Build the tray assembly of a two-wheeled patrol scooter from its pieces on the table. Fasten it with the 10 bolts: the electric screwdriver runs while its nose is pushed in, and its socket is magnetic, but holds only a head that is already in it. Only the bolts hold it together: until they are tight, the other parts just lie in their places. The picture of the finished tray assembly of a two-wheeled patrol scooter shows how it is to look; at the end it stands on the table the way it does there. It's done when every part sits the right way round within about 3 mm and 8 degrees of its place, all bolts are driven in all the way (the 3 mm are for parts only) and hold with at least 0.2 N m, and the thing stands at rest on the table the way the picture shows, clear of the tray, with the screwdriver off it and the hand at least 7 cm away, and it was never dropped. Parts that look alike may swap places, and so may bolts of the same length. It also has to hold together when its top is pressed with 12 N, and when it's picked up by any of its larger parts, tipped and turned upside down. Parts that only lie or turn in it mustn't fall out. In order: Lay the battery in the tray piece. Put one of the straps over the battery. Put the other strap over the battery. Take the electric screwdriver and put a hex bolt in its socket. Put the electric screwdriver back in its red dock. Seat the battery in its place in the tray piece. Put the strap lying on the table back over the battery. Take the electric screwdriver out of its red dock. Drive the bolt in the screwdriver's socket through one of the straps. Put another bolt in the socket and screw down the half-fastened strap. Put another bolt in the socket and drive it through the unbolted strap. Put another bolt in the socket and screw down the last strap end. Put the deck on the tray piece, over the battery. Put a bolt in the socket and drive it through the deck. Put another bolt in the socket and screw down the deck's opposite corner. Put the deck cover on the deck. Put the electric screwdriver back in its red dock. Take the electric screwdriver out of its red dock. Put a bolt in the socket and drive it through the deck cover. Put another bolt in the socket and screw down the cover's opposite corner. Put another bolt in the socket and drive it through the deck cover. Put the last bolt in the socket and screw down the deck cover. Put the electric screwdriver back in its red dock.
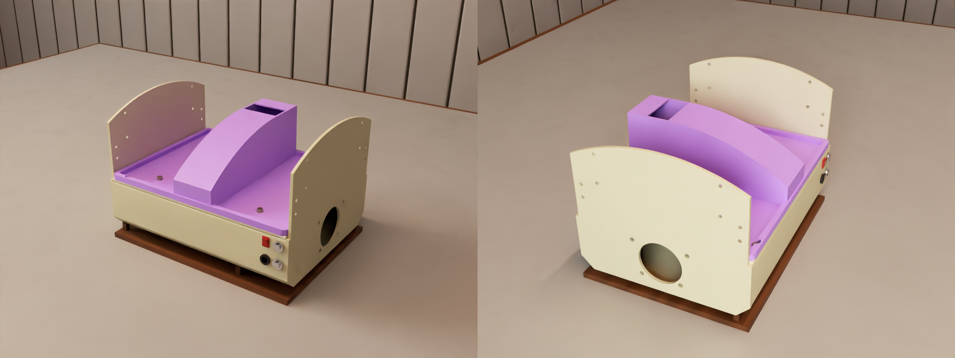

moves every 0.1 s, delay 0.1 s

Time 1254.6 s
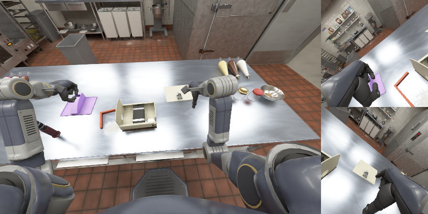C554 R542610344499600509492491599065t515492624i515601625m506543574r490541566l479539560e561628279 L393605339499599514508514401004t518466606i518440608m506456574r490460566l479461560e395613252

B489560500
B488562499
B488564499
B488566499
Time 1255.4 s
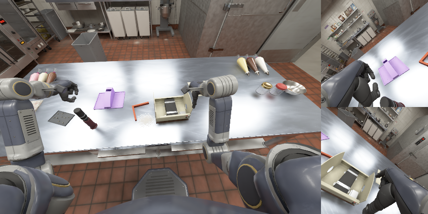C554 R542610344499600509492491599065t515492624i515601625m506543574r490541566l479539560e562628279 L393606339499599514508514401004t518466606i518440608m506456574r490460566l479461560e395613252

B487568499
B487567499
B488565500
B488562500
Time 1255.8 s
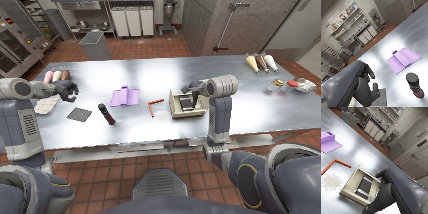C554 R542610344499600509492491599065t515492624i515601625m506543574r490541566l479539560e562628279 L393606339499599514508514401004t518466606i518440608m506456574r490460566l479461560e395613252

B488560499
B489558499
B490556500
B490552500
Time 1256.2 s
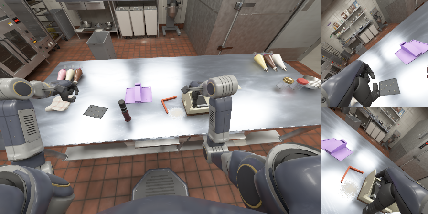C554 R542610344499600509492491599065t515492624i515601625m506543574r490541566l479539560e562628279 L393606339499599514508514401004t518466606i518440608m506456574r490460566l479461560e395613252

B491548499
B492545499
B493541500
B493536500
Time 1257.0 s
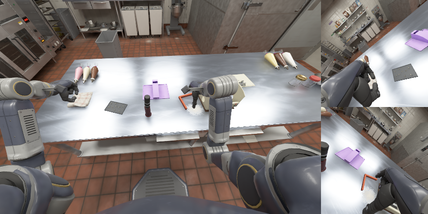C554 R542610344499600509492491599065t515492624i515601625m506543574r490541566l479539560e562628279 L393606340499599514508514401004t518466606i518440608m506456574r490460566l479461560e396613252

B498511500
B499506500
hold
hold
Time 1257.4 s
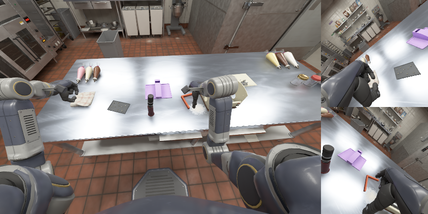C554 R542610344499600509492491599065t515492624i515601625m506543574r490541566l479539560e562628279 L393606339499599514508514401004t518466606i518440608m506456574r490460566l479461560e396613252

hold
hold
hold
hold
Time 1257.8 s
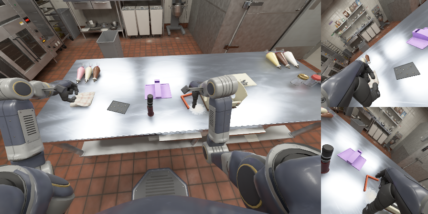C554 R542610344499600509492491599065t515492624i515601625m506543574r490541566l479539560e562628279 L393606339499599514508514401004t518466606i518440608m506456574r490460566l479461560e395613252

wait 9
Rm500500501
Rt500499500i502501500m500500509
Rt500498499i505503499m499507527
Rt500497499i507504499m499533545
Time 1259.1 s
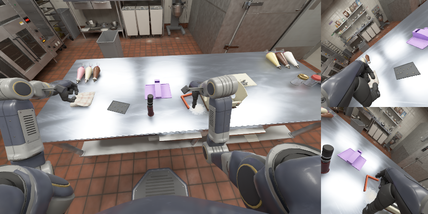C554 R542610344499600509492491599066t515491624i516602625m506543580r490541566l479539560e562628279 L393606339499599514508514401004t518466606i518440608m506456574r490460566l479461560e395613252

Rt500497499i506504499m501557539
Ri503504499m501546522
Ri502503499m500529504
Rm500514500
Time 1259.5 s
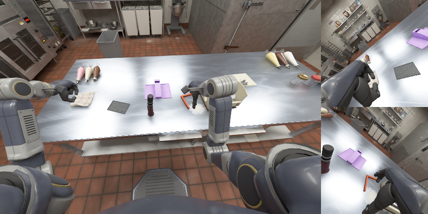C554 R542610344499600509492491599096t515488623i523605625m506596626r490541566l479539560e562628279 L393606339499599514508514401004t518466606i518440608m506456574r490460566l479461560e395613252

hold
Ri500501500
hold
hold
hold
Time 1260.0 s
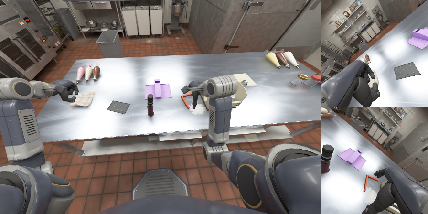C554 R542610344499600509492491599096t515488623i524605625m506607626r490541566l479539560e562628279 L393606339499599514508514401004t518466606i518440608m506456574r490460566l479461560e395613252

hold
R500499499
R493499501
R483499504499500500500t500505502i500497501m500497500
R471499507t500508502i500498501m500498500
R463499510499500500500t500515503i500495501m500495500r500500499l500500499
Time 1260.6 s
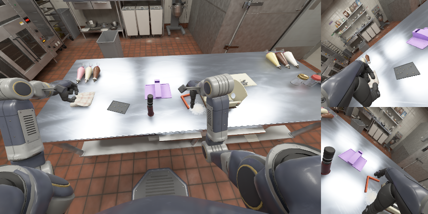C554 R536610346499600508492492599096t515490624i523603625m506605626r490541566l479539560e559627283 L393606339499599514508514401004t518466606i518440608m506456574r490460566l479461560e395613252

R458499509498500500500t501524503i500491502m500490501r500500497l500500497
R457501507498500500500t501530502i499487503m500486501
R456501507499500500500t501529498i499486502m500485500r500500497l500500497
R455499507499499500500t501523495i499487501m500488499r500500497l501501497
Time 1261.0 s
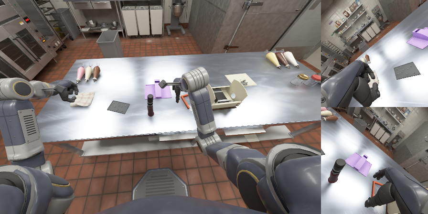C554 R517610349500600505492495600058t515519627i523592628m506593626r490540563l479539557e552622290 L393606339499599514508514401004t518466606i518440608m506456574r490460566l479461560e395613252

R456499508498499500500t499486498i501497498r500500502l500500502
R458501510t499482499i501497497m500495499r500501503l500500504
R459501510499500501500t499478500i501504497m500502500
R459500509499500501500r500500502l500500502
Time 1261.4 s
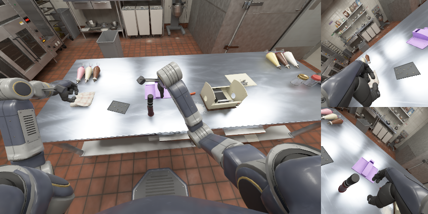C554 R497611354500600502491498600052t515515625i523582626m506582625r490541564l479539558e542616296 L393606339499599514508514401004t518466606i518440608m506456574r490460566l479461560e395613252

R466499506499500501500t500494500
R474499504499500501500
R486500502
hold
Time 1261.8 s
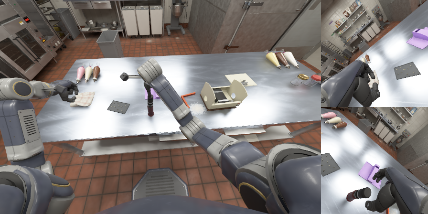C554 R483611357500600500491500600063t515508625i524586625m506586625r490541565l479539560e535611299 L393606339499599514508514401004t518466606i518440608m506456574r490460566l479461560e396613252

R501499499
hold
hold
hold
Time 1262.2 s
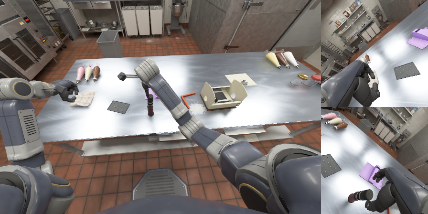C554 R482611357499600500491500600063t515507625i524586625m506586625r490541565l479539560e535611299 L393606339499599514508514401004t518466606i518440608m506456574r490460566l479461560e395613252

hold
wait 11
R503502499500500501500
R506506498500500503500
R508512497500500504500
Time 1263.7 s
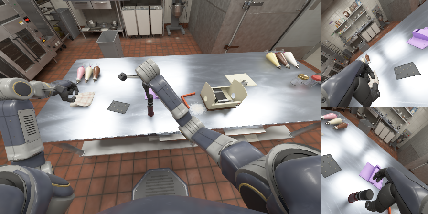C554 R483612356497600500491500600063t515507625i524586625m506586625r490541565l479539560e537613298 L393606339499599514508514401004t518466606i518440608m506456574r490460566l479461560e395613252

R508518498501500505500
R506522498501500504500e514515487
R504525497500500503500
R501527497
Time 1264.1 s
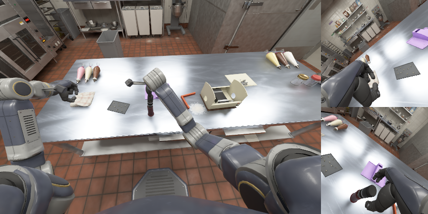C554 R485622356491600500491499600064t515507625i524586625m506586625r490541565l479539560e542620292 L393606339499599514508514401004t518466606i518440608m506456574r490460566l479461560e395613252

R499527498
R499525499
R499522499
R500517499
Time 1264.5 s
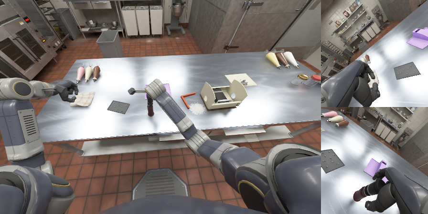C554 R484633356491600500491499600064t515507625i524586625m506586625r490541565l479539560e544624287 L393606339499599514508514401004t518466606i518440608m506456574r490460566l479461560e395613252

R500514499
R499511500
R499507500
R500504500
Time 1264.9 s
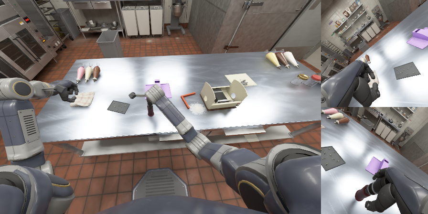C554 R484638356491600500491499600064t515507625i524586625m506586625r490541565l479539560e544625285 L393606339499599514508514401004t518466606i518440608m506456574r490460566l479461560e395613252

R501502499
hold
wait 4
Rt500508500i500494500m500495500
Rt500510500
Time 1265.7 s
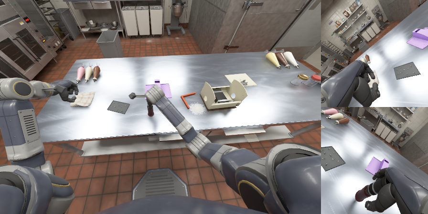C554 R484639356491600501491498600063t515508625i524586625m506586626r490541565l479539560e544625284 L393606339499599514508514401004t518466606i518440608m506456574r490460566l479461560e395613252

Rt500504500i500494501m500495500
Rt500504500i500495501m500495500
Ri500498500m500498500
Rt501514498i500494499m500493499r500500499l500500498
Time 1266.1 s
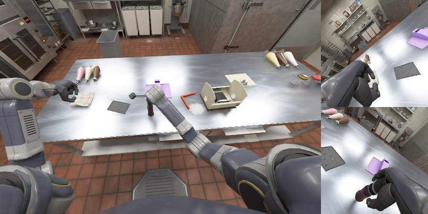C554 R484639356491600501491498600048t515515625i524578626m506579626r490541565l479539560e544625284 L393606339499599514508514401004t518466606i518440608m506456574r490460566l479461560e395613252

Rt502526494i499487498m500487497r500500497l500500497
Rt500498500i500499500m500499500r500500501l500500501
Rt499494501i500500501m500501501l500500502
Rt500508498i500496499m500496499r500500501l500500501
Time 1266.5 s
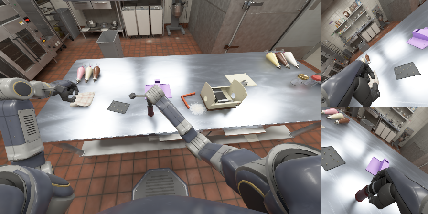C554 R484639356491600501491499600034t515524624i523573625m506573625r490540565l479539559e544625284 L393606339499599514508514401004t518466606i518440608m506456574r490460566l479461560e395613252

Rt502524494i499488498m500488497r500500497l500500497
Rt503533489i499484496m500484495l501500497
R501500499t503529489r500500497
Rt503530489i498484496m499484495r500500497l501501498
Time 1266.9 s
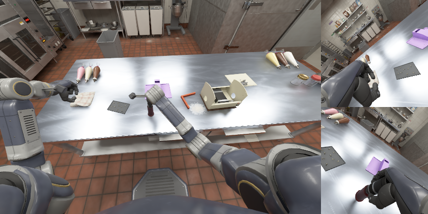C554 R484639356491600501491499600028t515527623i524570625m506571625r490541563l479539557e544625285 L393606339499599514508514401004t518466606i518440608m506456574r490460566l479461560e395613252

Rl500500498
Rm499484494r500500497l500500498
Rl500500498
Rt503531488r500501497l500501498
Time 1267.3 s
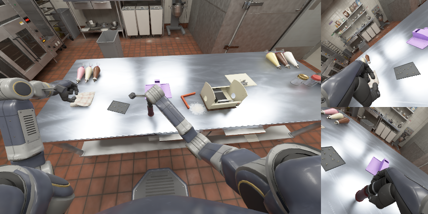C554 R484639356491600501491499600028t515527624i524570625m506570625r490540560l479539554e544625285 L393606339499599514508514401004t518466606i518440608m506456574r490460566l479461560e395613252

Rl500501498
Rr500501498l500501498
Rr500501498
Rl500501499
Rr499501499
R501497498
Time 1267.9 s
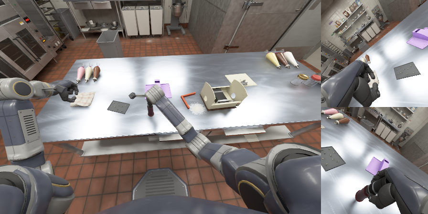C554 R484639356491600501491499600028t515527624i524570625m506570625r490542556l479541551e544625285 L393606339499599514508514401004t518466606i518440608m506456574r490460566l479461560e395613252

R501492498r500501499
R501484499i498484495
R500476500
R500470499500500498500
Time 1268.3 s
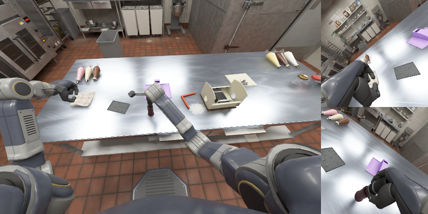C554 R483633356491600500491499600028t515527624i524570625m505570625r490543556l479542551e543623287 L393606339499599514508514401004t518466606i518440608m506456574r490460566l479461560e395612251

R501466498500500497500
R503464498500500496500
R506463499500500496500t502531488
R514465499501500497500
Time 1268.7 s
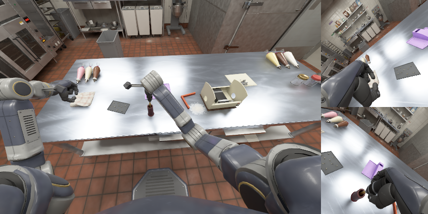C554 R485618355497600500491500600028t515527624i524570625m505570625r490543556l479542551e539617295 L393606339499599514508514401004t518466606i518440608m506456574r490460566l479461560e395613251

R523470499502500498500
R533475499502500498500
R540479498502500499500
R543483498502500500500
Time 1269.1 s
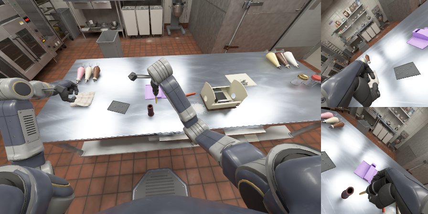C554 R498607355499600503491497600028t515527624i524569625m505570625r490543556l479542551e543615298 L393606339499599514508514401004t518466606i518440608m506456574r490460566l479461560e395613251

R543484499503500500500e522502501
R543484500503500500500
R544485500503501500500
R544486499503501500500
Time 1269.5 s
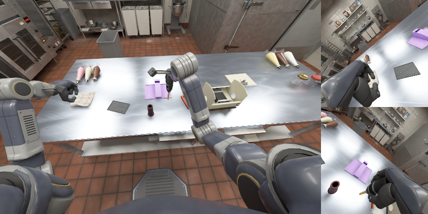C554 R517600356499600508491492599027t515527624i524569625m505570625r490543556l479542551e552616297 L393606339499599514508514401004t518466606i518440608m506456574r490460566l479461560e395613251

R543487498502500500500
R543485498502500500500
R543483498503500500500
R538485498503500500500
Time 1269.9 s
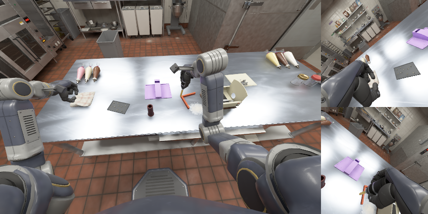C554 R536594356499599512492488599027t515527624i524569625m505570625r490543556l479542551e560615297 L393606339499599514508514401004t518466606i518440608m506456574r490460566l479461560e395613251

R530490498
R518495499
hold
R501498499
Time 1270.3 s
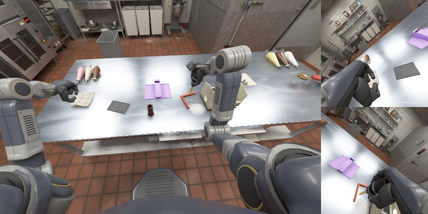C554 R545592356499599513492487599027t515527624i524569625m505570625r490543556l479542551e563615297 L393606339499599514508514401004t518466606i518440608m506456574r490460566l479461560e395613251

hold
hold
hold
R500499499501500500500
hold
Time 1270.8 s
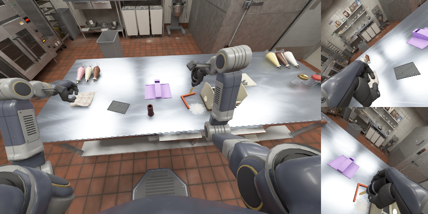C554 R545592356499599513492487599027t515527624i524569625m505570625r490543556l479542551e563615297 L393606339499599514508514401004t518466606i518440608m506456574r490460566l479461560e395613251

hold
R501498498
hold
hold
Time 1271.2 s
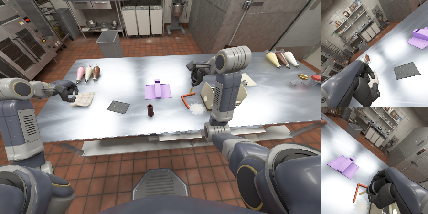C554 R544592356499599514492486599027t515527624i524569625m505570625r490543556l479542551e563615297 L393606339499599514508514401004t518466606i518440608m506456574r490460566l479461560e395613251

hold
hold
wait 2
Rm501485494 B501500500
B507503500
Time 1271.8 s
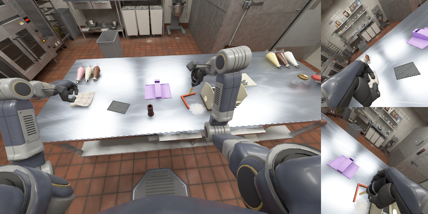C554 R545592356499599514492486599027t515527624i524569625m505570625r490543556l479542551e563615297 L393606339499599514508514401004t518466606i518440608m506456574r490460566l479461560e395613252

B518507501
B530512501
B540516501
B545518501
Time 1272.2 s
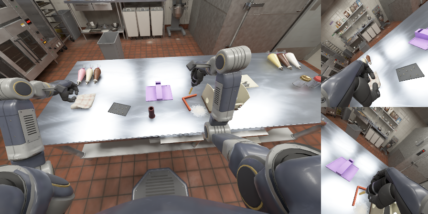C554 R544592357498599514492486599027t515527624i524569625m507570625r490543556l479542551e561615301 L393605340499599514508514401004t518466606i518440608m506456574r490460566l479461560e393613256

B546519501
B543518501
B536515501
B526510501
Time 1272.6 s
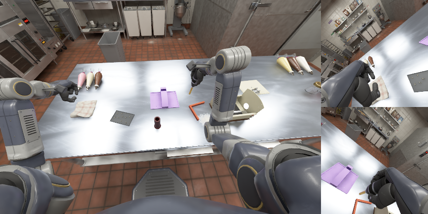C554 R545592355499599514492486599027t515527624i524569625m507570625r490543556l479542551e563615298 L393606339499599513508513401004t518466606i518440608m506456574r490460566l479461560e395612252

B514505500
hold
hold
hold
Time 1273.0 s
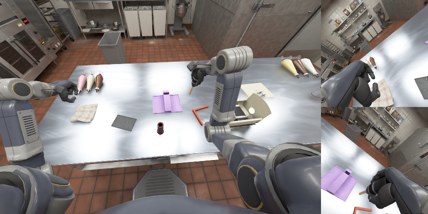C554 R545592355499599514492486599027t515527624i524569625m507570625r490543556l479542551e564615296 L393605338499599514508514401004t518466606i518440608m506456574r490460566l479461560e395613250

hold
Rt503531488
hold
hold
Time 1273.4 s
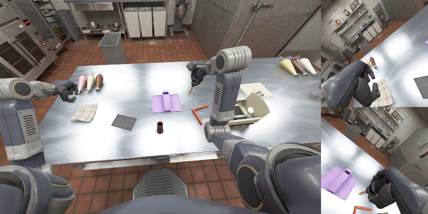C554 R545592356499599514492486599027t515527624i524569625m507570625r490543556l479542551e563615297 L393606339499599514508514401004t518466606i518440608m506456574r490460566l479461560e395613251

hold
R501498498
hold
hold
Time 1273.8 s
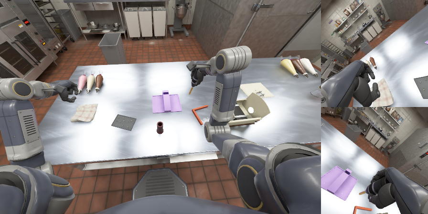C554 R544592356499599514492486599027t515527624i524569625m507570625r490543556l479542551e563615297 L393605339499599514508514401004t518466606i518440608m506456574r490460566l479461560e395613252

hold
hold
hold
hold
Rt504531488
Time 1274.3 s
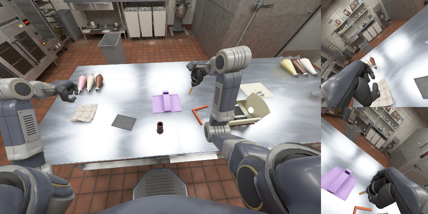C554 R544592356499599514492486599027t515527624i524569625m507570625r490543556l479542551e563615297 L393606339499599514508514401004t518466606i518440608m506456574r490460566l479461560e395613251

hold
hold
hold
hold
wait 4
